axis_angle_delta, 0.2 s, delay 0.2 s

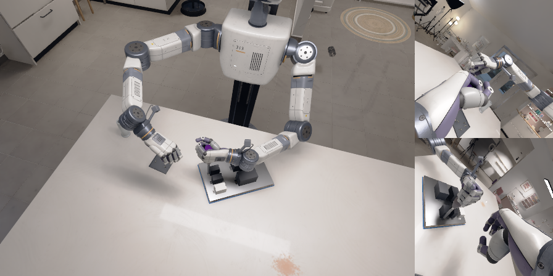R 662 -170 977, 17 22 -96, 15 96 25, 4, tips 17 33 107, 18 61 108, 6 43 74, -10 40 66, -21 39 60. L 552 -103 1001, -49 -87 4, -87 48 -15, 0, tips 39 -65 101, 20 -37 73, 5 -36 73, -9 -33 71, -24 -36 71. Base. Camera 1045 81 1784, -54 -16 -83, -30 95 2

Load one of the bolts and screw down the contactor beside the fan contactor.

right position: 0.0 0.0 0.0; gripper: 0.4; thumb: 0.0 0.0 0.0; index: 0.0 0.0 0.0; middle: 0.0 0.1 0.0; ring: 0.0 0.0 0.0; little: 0.0 0.0 0.0
left position: 0.1 0.0 0.3; rotation: 0.20 0.87 0.44 0.3; thumb: -0.4 -0.1 0.0; index: 0.1 -0.5 -2.2; middle: 0.0 -0.4 -2.1; ring: 0.0 -0.9 -2.4; little: 0.3 -0.3 -2.5
base: 0.0 0.0 0.0
